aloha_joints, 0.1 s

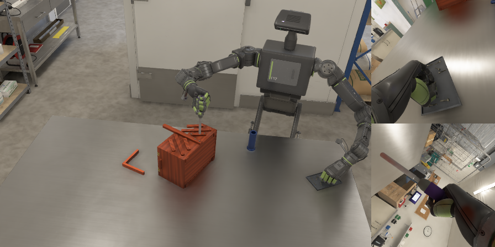R joints 86 39 -51 48 -61 55 38, 743 -287 1171, 98 16 -14, -17 98 -12, 0, tips 35 63 103, 20 36 70, 5 35 69, -9 32 64, -21 38 55. L joints 31 51 -31 79 87 -59 -39, 519 322 759, -2 -13 -99, -74 67 -8, 0, tips 17 -36 106, 19 -59 108, 6 -43 74, -10 -40 66, -22 -39 60. Torso joints 367. Base. Camera 1996 96 2090, -76 -27 -60, -34 94 1
[0.542, 0.894, -0.538, 1.376, 1.517, -1.029, -0.688, 0.00, 0.017, -0.036, 0.106, 0.019, -0.059, 0.108, 0.006, -0.043, 0.074, -0.010, -0.040, 0.066, -0.022, -0.039, 0.060, 1.499, 0.681, -0.891, 0.833, -1.067, 0.967, 0.656, 0.00, 0.035, 0.063, 0.103, 0.020, 0.036, 0.070, 0.005, 0.035, 0.069, -0.009, 0.032, 0.064, -0.021, 0.038, 0.055, 0.367, 0.000, 0.000, 0.000]

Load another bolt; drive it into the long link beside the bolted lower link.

[0.539, 0.892, -0.535, 1.371, 1.518, -1.023, -0.693, 0.00, 0.017, -0.035, 0.107, 0.019, -0.057, 0.107, 0.006, -0.043, 0.074, -0.010, -0.040, 0.066, -0.021, -0.039, 0.059, 1.503, 0.679, -0.894, 0.830, -1.069, 0.971, 0.661, 0.00, 0.034, 0.065, 0.102, 0.021, 0.044, 0.057, 0.005, 0.044, 0.058, -0.011, 0.043, 0.051, -0.020, 0.038, 0.055, 0.367, 0.000, 0.000, 0.000]
